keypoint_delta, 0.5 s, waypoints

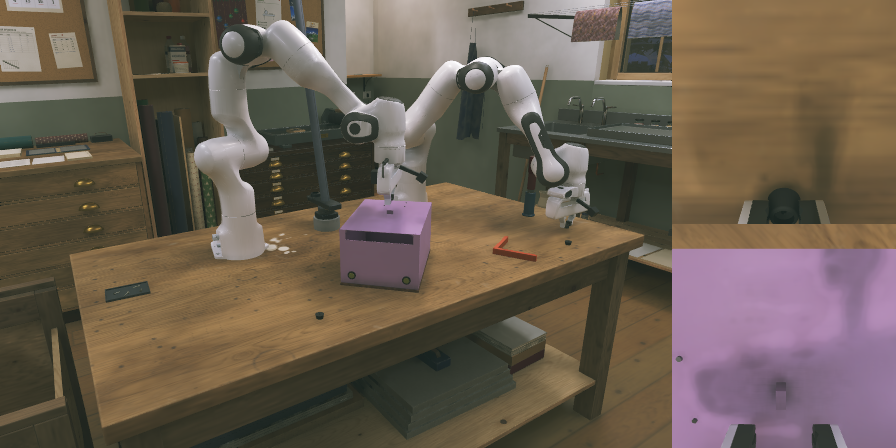R 146 379 1362, 0 100 0, -28 0 -96, 36. L 814 569 1647, 0 100 0, -86 0 -51, 18. Camera 592, -1 32 95, 100 3 0

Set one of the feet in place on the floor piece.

R446470414503501500495501502 L419405472505501502497501498
